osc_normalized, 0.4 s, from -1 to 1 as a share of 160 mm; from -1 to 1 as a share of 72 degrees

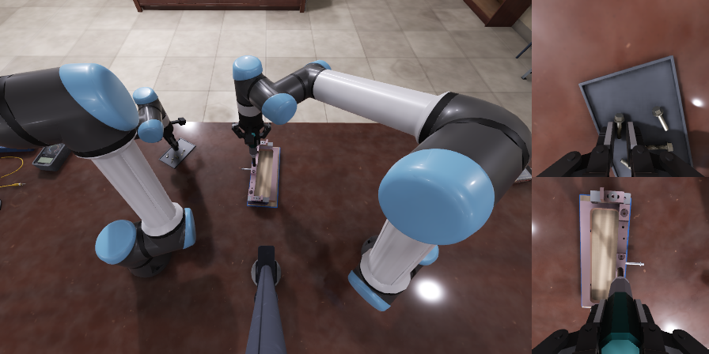R 424 53 214, -1 0 -100, 0 100 0, 29. L 538 428 30, 0 0 -100, -74 -68 0, 13. Camera -94 0 847, 50 0 -87, 1 -100 0

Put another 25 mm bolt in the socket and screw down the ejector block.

[0.001, 0.000, -0.007, 0.000, 0.000, 0.000, 0.55, 0.001, -0.001, -0.009, 0.000, 0.000, -0.007, 1.00]
